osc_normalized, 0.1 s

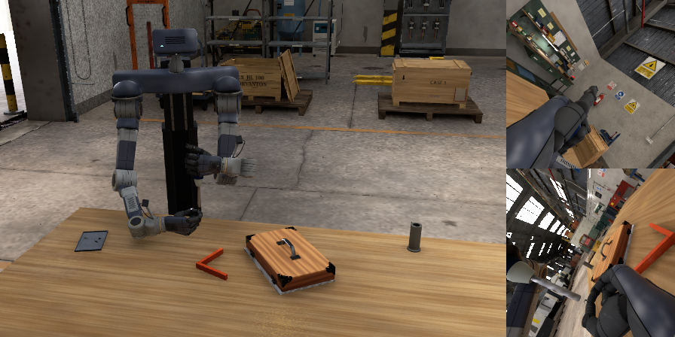R 502 48 115, -49 85 16, 86 51 -4, 0, tips 18 39 105, 19 52 108, 6 45 63, -10 43 56, -22 42 51. L 455 2 322, -60 -80 7, -79 58 -20, 0, tips 64 -96 80, 22 -38 74, 5 -36 74, -11 -34 73, -29 -45 76. Base. Camera 2255 -41 946, -92 15 -35, 17 99 -1

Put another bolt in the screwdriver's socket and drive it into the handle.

[0.000, 0.000, 0.000, 0.000, 0.000, 0.000, 1.00, 0.000, 0.000, 0.000, 0.000, 0.000, 0.000, 0.000, 0.000, 0.000, 0.000, 0.000, 0.000, 0.000, 0.000, 0.000, -0.001, -0.002, -0.007, 0.000, 0.000, 0.000, 1.00, 0.000, 0.000, 0.000, 0.000, 0.000, 0.000, 0.000, 0.000, 0.000, 0.000, 0.000, 0.000, 0.000, 0.000, 0.000, 0.000, 0.000, 0.000]
